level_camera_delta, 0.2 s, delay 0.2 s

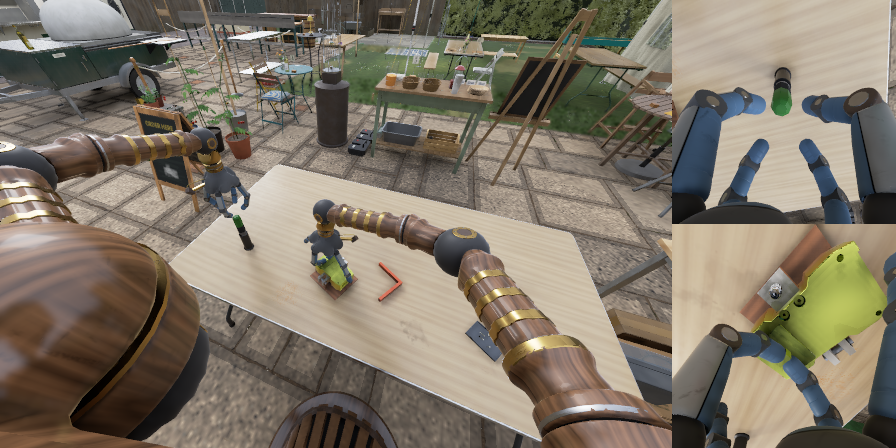R -39 796 554, -1 100 1, -72 0 -70, 4, tips 0 -11 163, 133 0 167, 0 12 163, -134 0 166. L -428 625 700, 0 100 0, -100 0 -9, 65, tips 0 42 179, 43 0 179, 0 -42 179, -43 0 179. Base. Head 23 46. Camera 1645, 0 72 69, 100 0 0

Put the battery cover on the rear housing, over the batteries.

R501504500500500500496t500502499i500500500m500497498r500500500 Lt500500500i500500500m500500500r500500500 B500500500 E499500
